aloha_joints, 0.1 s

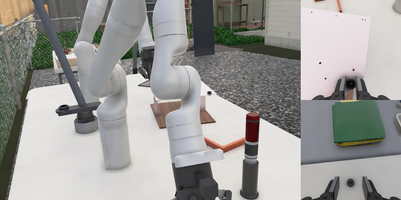R joints -61 33 18 129 -7 -9 -15, 135 -800 74, -5 -50 -87, -99 11 0, 40. L joints -6 25 -47 127 -17 18 71, 325 27 159, 1 -49 -87, -100 0 -1, 16. Camera -79 -1207 510, 28 91 -32, 95 -31 -6
[-0.112, 0.430, -0.822, 2.218, -0.304, 0.320, 1.233, 0.18, -1.066, 0.584, 0.309, 2.253, -0.122, -0.163, -0.268, 0.47]

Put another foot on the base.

[-0.104, 0.444, -0.817, 2.225, -0.300, 0.302, 1.234, 0.01, -1.066, 0.584, 0.309, 2.253, -0.122, -0.163, -0.268, 0.47]
